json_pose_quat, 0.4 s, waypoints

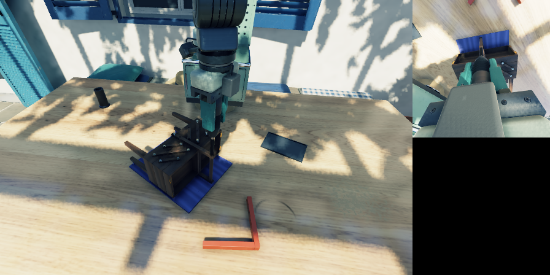R 459 33 240, 1 1 -100, 87 -49 0, 32. Camera 816 61 502, -74 -9 -66, -14 99 1
{"arm": {"position": [0.459, 0.033, 0.240], "rotation": [0.002, -0.862, -0.506, -0.007], "gripper": 0.032}}

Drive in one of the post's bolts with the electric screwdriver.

{"arm": {"position": [0.459, 0.032, 0.235], "rotation": [0.002, -0.863, -0.506, -0.005], "gripper": 0.022}}
